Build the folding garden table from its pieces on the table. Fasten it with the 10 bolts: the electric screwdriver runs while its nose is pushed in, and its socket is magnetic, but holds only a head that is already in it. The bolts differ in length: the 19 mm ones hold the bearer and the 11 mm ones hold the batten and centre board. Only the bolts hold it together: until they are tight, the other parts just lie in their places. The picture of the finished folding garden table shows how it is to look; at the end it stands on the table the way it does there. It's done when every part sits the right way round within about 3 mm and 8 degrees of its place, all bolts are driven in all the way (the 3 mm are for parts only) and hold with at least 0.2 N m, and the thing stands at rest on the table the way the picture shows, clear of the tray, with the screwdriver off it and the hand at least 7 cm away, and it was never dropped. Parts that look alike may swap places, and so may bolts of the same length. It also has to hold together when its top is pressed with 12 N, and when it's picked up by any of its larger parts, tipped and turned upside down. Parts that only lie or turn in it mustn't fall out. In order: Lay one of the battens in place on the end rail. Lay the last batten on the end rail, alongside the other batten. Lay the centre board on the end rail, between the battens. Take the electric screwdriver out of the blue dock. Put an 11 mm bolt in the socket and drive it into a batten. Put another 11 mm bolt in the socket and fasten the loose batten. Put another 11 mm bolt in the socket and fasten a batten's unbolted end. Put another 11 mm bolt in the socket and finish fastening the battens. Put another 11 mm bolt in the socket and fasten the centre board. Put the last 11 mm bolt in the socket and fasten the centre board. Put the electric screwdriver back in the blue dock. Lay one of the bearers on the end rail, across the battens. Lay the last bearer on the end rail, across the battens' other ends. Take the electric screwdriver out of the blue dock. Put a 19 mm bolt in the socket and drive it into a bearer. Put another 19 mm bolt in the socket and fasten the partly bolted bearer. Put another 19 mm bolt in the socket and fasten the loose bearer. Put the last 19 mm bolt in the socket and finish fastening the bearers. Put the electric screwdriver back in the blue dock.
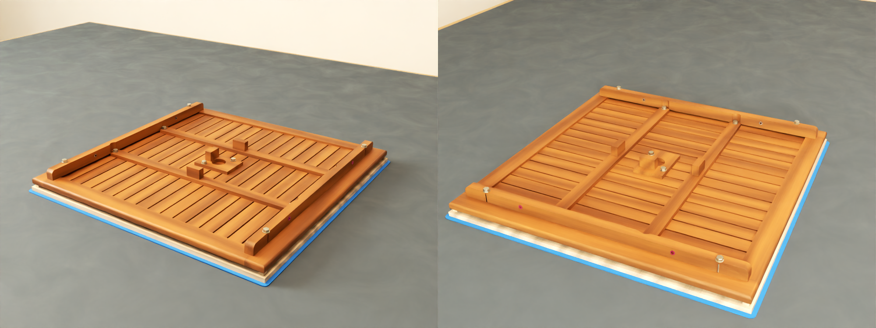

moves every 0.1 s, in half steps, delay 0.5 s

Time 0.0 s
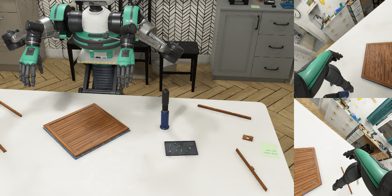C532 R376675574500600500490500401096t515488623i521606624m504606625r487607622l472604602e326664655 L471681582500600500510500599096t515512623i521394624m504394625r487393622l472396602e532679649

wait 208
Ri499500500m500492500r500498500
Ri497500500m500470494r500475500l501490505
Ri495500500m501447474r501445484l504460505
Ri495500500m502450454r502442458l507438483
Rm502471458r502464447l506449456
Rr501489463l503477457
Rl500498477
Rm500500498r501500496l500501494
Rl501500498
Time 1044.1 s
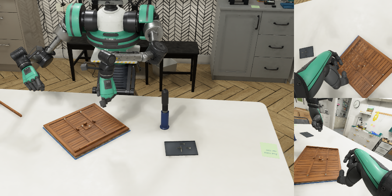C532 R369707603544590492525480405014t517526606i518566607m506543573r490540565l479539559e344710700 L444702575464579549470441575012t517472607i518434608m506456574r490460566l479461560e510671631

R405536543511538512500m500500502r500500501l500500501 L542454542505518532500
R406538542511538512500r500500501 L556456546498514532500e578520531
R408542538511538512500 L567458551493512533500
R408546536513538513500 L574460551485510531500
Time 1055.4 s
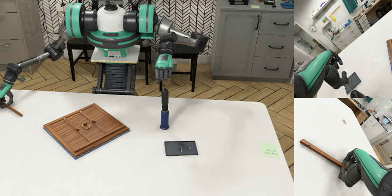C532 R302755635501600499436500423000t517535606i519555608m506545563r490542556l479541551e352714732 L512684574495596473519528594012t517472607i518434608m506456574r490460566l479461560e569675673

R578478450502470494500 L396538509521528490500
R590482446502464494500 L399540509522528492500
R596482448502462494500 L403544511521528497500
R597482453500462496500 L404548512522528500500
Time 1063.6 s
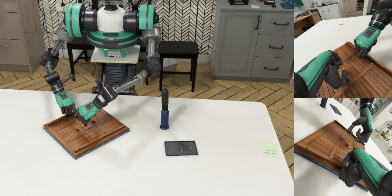C532 R399750608506600497564494424000t516534606i519555608m506545563r490543556l478542551e351717704 L422738585484590541591497542012t517472607i518434608m506456574r490460566l479461560e502697641

R496500502
R497500498
hold
R501500498
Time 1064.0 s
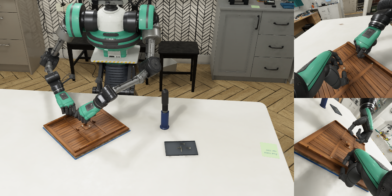C532 R399751607506600497564494423000t517534606i519555608m506545563r490543556l478542551e351717704 L422738585484590541591497542012t517472607i518434608m506456574r490460566l479461560e502697641

hold
R503500499
R503502499
R502502501
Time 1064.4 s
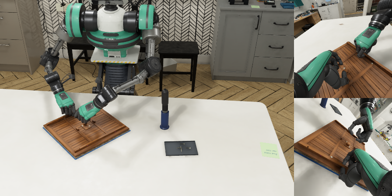C532 R399751608506600497564494424000t517534606i519555608m506545563r490543556l478542551e351717704 L422738585484590541591497542012t517472607i518434608m506456574r490460566l479461560e502697641

R501502503
hold
hold
hold
hold
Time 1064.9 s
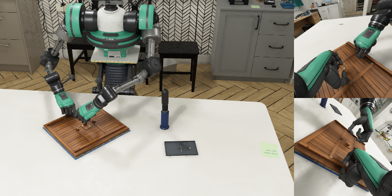C532 R399751607506600497564494424000t517534606i519555608m506545563r490543556l478542551e351717704 L422738585484590541591497542012t517472607i518434608m506456574r490460566l479461560e502697641

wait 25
Rt501505498
hold
hold
hold
Ri501494497
hold
hold
hold
hold
hold
hold
hold
R499500502
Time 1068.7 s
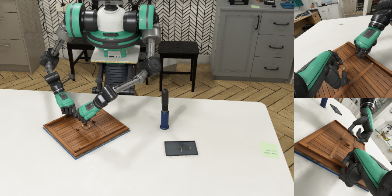C532 R399751608506600497564494424000t517535606i519555608m506545563r490543556l478542551e351717704 L422738585484590541591497542012t517472607i518434608m506456574r490460566l479461560e502697641

hold
R499498502
R499496502
R499494502498502499500
R500492500
R501492498498502499500
R501490498499504497500
R501492498
R500494500
R500496500500502500500
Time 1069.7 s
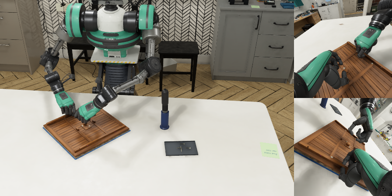C532 R399751608506600497564493423000t517534606i519555608m506545563r490543556l478542551e351717705 L422738585484590541591497542012t517472607i518434608m506456574r490460566l479461560e502697641

hold
hold
hold
hold
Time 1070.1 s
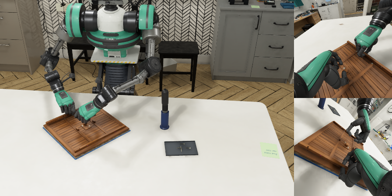C532 R399749608508600496562492422000t517534606i519555608m506545563r490543556l478542551e351717705 L422738585484590541591497542012t517472607i518434608m506456574r490460566l479461560e502697641

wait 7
Rt502505498
hold
hold
Ri501495497
Rt500505498
hold
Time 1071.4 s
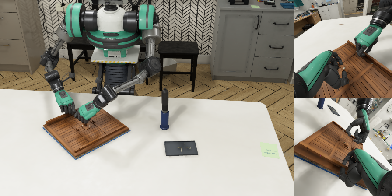C532 R399749608508600496561492421000t517534606i519555608m506545563r490543556l478542551e351717705 L422738585484590541591497542012t517472607i518434608m506456574r490460566l479461560e502697641

hold
hold
hold
hold
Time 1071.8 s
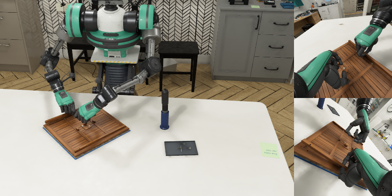C532 R399749608508600496561492421000t518534606i519555608m506545563r490543556l478542551e351717705 L422738585484590541591497542012t517472607i518434608m506456574r490460566l479461560e502697641

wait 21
R500500500501498498500
R500502500
R499504502503498499500
R499504502503498499500
R500504500
R500506500
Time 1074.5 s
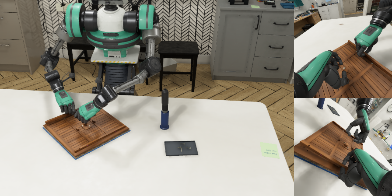C532 R399749608508600496561492421000t517534606i519555608m506545563r490543556l478542551e351717705 L422738585484590541591497542012t517472607i518434608m506456574r490460566l479461560e502697641

R503506499
hold
R501500498
hold
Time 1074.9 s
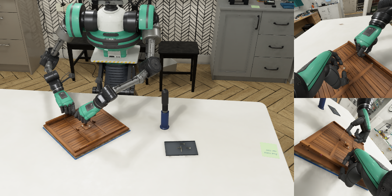C532 R399749608508600497562493422000t517534606i519555608m506545563r490543556l478542551e351717705 L422738585484590541591497542012t517472607i518434608m506456574r490460566l479461560e502697641

R501500498
hold
hold
R501500503
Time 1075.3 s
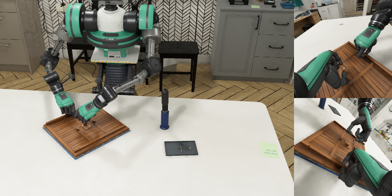C532 R399751608509600498563493422000t517534606i519555608m506545563r490543556l478542551e351717704 L422738585484590541591497542012t517472607i518434608m506456574r490460566l479461560e502697641

hold
R499500502
R497500501
hold
R498500499
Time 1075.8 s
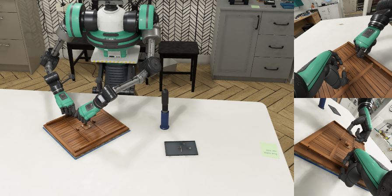C532 R399751607509600498563493422000t517534606i519555608m506545563r490543556l478542551e352717704 L422738585484590541591497542012t517472607i518434608m506456574r490460566l479461560e502697641

R499500497
R502500497
R503500499
hold
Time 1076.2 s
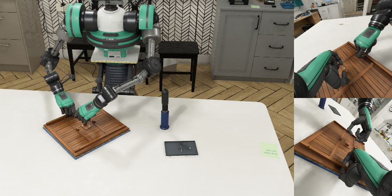C532 R399751608509600498563493422000t517534606i519555608m506545563r490543556l478542551e351717704 L422738585484590541591497542012t517472607i518434608m506456574r490460566l479461560e502697641

R501500503
hold
R499500502
R498502499
